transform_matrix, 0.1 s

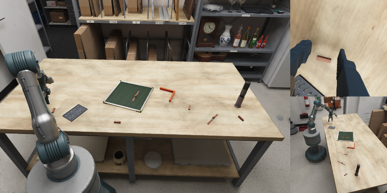R 490 284 50, 8 13 -99, 98 16 10, 66. Base. Camera -475 -443 926, 77 1 -63, 3 -100 1
matrix: -0.171 0.982 0.077 0.490 0.978 0.160 0.133 0.284 0.119 0.098 -0.988 0.050; gripper: 0.066
base: 0.000 0.000 0.000

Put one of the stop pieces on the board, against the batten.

matrix: -0.138 0.986 0.097 0.484 0.990 0.135 0.041 0.295 0.027 0.102 -0.994 0.045
